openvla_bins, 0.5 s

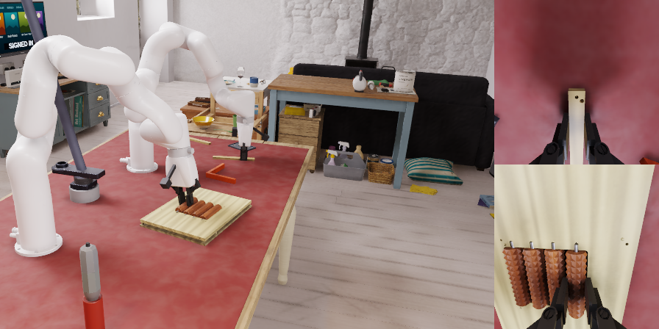R -205 110 1559, 9 95 28, -89 -5 45, 23. L -14 -47 2076, -4 94 35, -4 35 -94, 19. Camera 713, 4 -94 -35

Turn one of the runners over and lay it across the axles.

128 130 129 128 128 128 41 128 127 128 128 128 128 28
